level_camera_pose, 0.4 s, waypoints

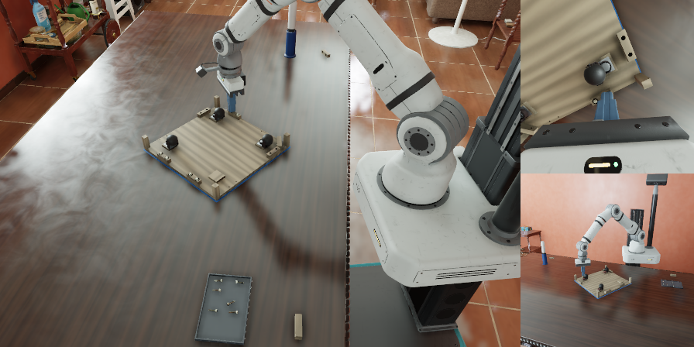R -90 738 1099, 0 100 0, -41 0 91, 0. Base. Camera 776, 0 68 73, 100 0 0
R478684525500600500459500591000 B500500500

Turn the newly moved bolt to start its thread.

R478685525500600500459500591001 B500500501
